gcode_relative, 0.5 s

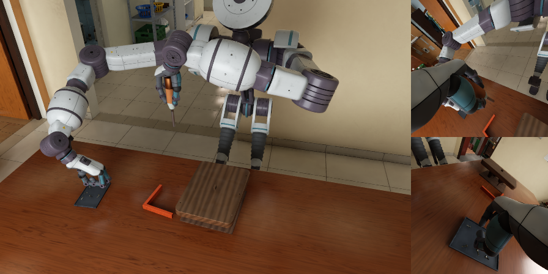R 681 -480 30, 0 0 -100, -13 99 0, 2, tips 24 42 133, 27 75 135, 9 54 93. L 524 -183 399, 1 5 -100, 56 82 5, 25, tips 22 -35 152, 34 -81 154, 9 -79 154. Base. Camera 1537 259 971, -79 -24 -56, -28 96 -2

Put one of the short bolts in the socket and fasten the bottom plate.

T1 G91 G1 X-7.6 Y-0.5 Z-3.9 A0.0 B0.0 C0.0 S2.3
T2 G91 G1 X0.0 Y0.0 Z0.0 A0.0 B0.0 C0.0 S9.6
